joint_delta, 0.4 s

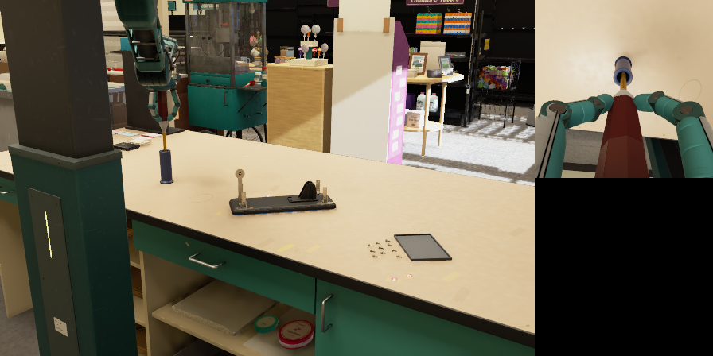R joints -40 39 68 18 -71 151, 495 385 229, 1 0 -100, -38 -93 0, 24, tips 0 -22 152, 18 11 152, -17 10 152. Torso joints 788. Base. Camera -717 -969 543, 76 58 -28, 60 -80 -1

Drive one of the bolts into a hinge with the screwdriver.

R503523550498424525485t500524486i471483480m528484480 B500500500
